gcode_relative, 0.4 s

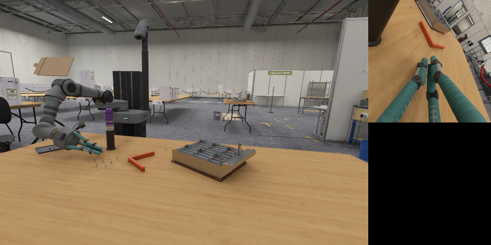R 625 230 798, 0 96 -27, -1 27 96, 10. Base. Camera 1300 749 1086, -96 -18 -19, -19 98 2

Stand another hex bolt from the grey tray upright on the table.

G91 G1 X0.6 Y0.8 Z-13.8 A0.4 B0.2 C-0.3 S8.8
